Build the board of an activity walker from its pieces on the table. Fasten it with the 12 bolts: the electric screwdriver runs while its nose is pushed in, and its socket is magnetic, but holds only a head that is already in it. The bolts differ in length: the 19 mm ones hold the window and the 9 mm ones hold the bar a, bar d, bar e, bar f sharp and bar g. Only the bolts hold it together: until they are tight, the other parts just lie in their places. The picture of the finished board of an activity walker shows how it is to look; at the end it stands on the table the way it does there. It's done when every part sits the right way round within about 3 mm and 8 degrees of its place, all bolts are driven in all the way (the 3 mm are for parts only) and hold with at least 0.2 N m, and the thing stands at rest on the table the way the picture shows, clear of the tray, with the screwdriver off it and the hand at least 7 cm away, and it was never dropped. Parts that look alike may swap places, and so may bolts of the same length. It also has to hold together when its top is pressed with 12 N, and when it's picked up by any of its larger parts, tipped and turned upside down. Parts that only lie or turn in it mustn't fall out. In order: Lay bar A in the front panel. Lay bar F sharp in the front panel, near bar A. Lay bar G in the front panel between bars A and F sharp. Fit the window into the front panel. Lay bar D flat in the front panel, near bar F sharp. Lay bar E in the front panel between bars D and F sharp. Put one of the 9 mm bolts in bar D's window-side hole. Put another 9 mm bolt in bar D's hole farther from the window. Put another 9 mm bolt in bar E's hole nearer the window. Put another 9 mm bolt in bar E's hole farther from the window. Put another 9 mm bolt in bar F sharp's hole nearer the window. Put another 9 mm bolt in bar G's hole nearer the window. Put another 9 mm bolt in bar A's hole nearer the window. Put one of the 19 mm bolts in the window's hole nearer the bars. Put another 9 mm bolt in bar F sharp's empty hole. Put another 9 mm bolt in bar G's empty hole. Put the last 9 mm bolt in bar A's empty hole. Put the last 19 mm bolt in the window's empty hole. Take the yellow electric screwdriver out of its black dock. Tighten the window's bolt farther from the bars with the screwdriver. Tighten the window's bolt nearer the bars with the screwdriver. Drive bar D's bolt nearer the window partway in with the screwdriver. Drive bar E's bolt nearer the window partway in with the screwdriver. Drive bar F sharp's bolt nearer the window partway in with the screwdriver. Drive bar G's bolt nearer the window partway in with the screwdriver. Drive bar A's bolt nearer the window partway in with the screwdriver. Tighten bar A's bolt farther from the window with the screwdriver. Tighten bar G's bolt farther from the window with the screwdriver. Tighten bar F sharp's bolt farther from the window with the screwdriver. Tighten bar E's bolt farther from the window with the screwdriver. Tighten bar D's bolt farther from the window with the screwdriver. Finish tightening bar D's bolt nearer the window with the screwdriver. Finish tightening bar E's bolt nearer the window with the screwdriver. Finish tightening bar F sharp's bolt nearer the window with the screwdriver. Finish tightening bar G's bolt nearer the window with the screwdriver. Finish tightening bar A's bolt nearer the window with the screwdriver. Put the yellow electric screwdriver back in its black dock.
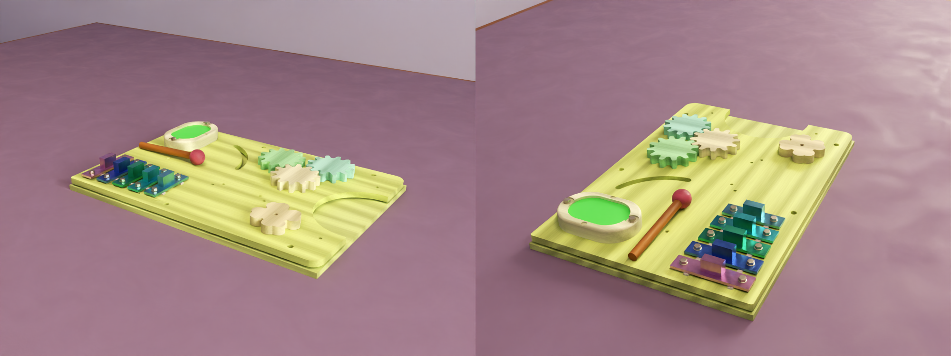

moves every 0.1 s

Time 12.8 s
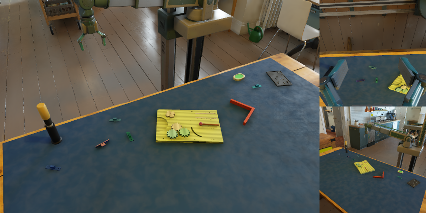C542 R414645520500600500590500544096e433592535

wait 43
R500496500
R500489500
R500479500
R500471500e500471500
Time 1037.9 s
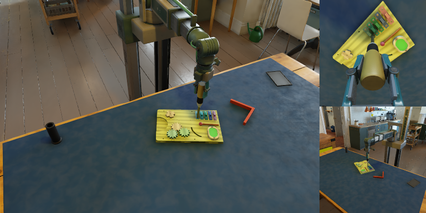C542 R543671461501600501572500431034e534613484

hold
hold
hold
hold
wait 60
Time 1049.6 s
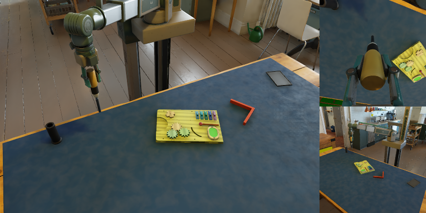C542 R427639440501600500566499575034e436586463

R432500487500469501500
R433500486500469501500
R433500485500469501500
R432500486500469500500
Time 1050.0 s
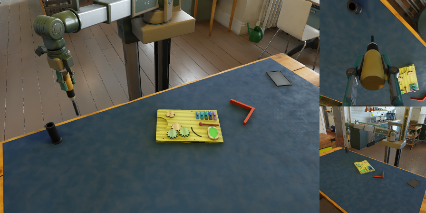C542 R407639436501600500539499592034e415586458

R434501487500470500500
R440502489500472500500
R449504491499476501500
R460506494499481501500
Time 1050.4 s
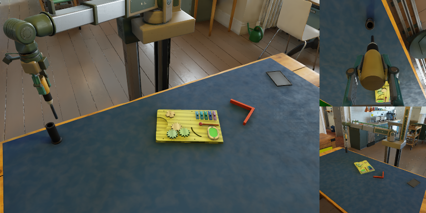C542 R383640432501600501502499600034e396586453

R471508496500487501500
R483508498500492500500
R492507499
R498504500
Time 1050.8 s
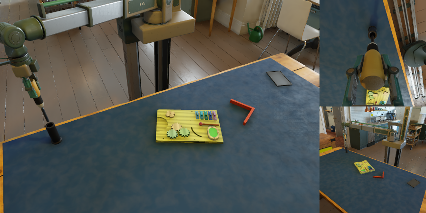C542 R375643431500600500489500599034e389589451

hold
hold
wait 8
R500500500
R501503500
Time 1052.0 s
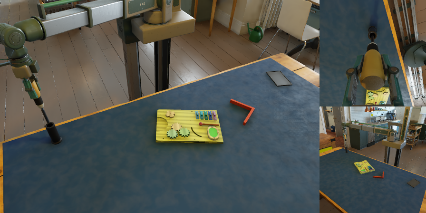C542 R375644431500600500489500599034e389589451

R501509499
R501518499
R501525499
R501530500
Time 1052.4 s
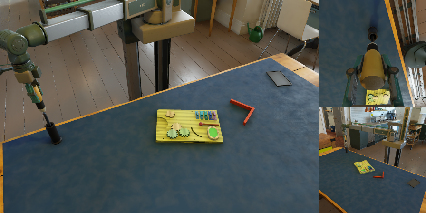C542 R376650430500600500489500599034e389594451

R501533500
R501534500
R500534500
R500533500
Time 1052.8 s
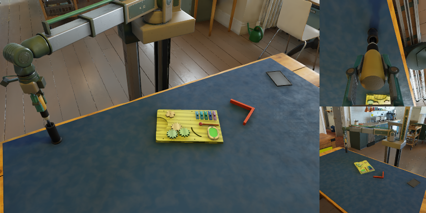C542 R376662430500600500489500599034e389605451

R500530500
R500524500
R500518500
R500512500
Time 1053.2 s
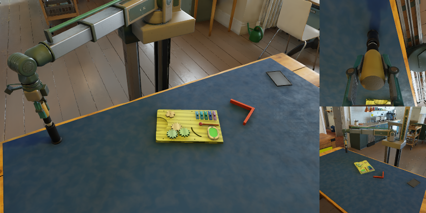C542 R376671430500600500489500599034e389613451

R500509501
R500505501
R500504501500500500528
hold
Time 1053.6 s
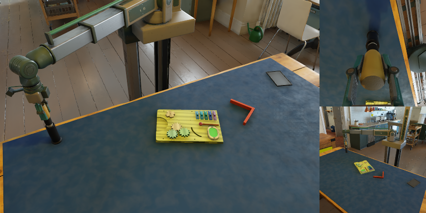C542 R376673431500600500489500599034e389615451

hold
hold
hold
hold
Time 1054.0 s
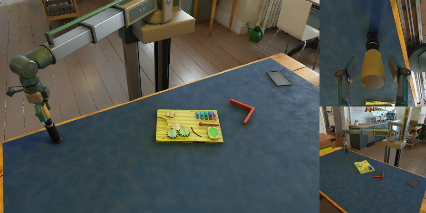C542 R376673431500600500489500599062e389615451

hold
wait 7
R500497500
R500493500
R500485500
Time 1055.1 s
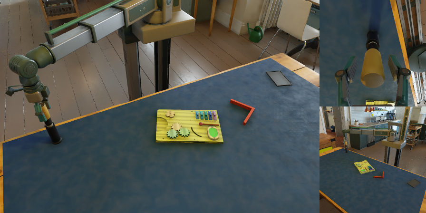C542 R376672431500600500489500599062e389615451

R499477500
R499467500
R499459501
R502456505
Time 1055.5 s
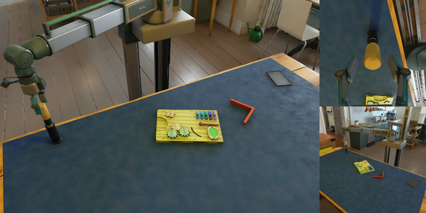C542 R375660431500600500489500599062e389606451

R506457510
R510463515
R512470518
R512479518
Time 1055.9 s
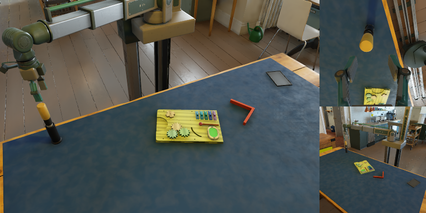C542 R379648436500600500489500599062e392594456

R511487515
R508494510
R504497505
hold
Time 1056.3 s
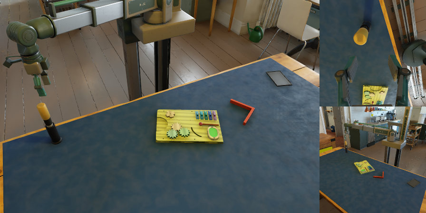C542 R381646439500600500489500599062e395591460

hold
hold
hold
hold
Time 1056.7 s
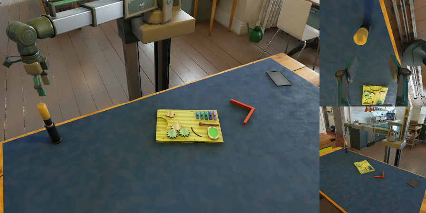C542 R381645439500600500489500599062e395591460

hold
hold
hold
hold
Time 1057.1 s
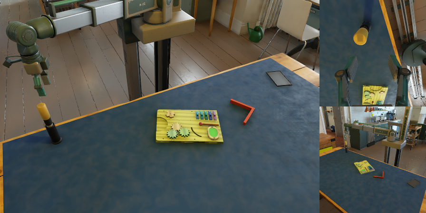C542 R381645439500600500489500599062e395591460

done
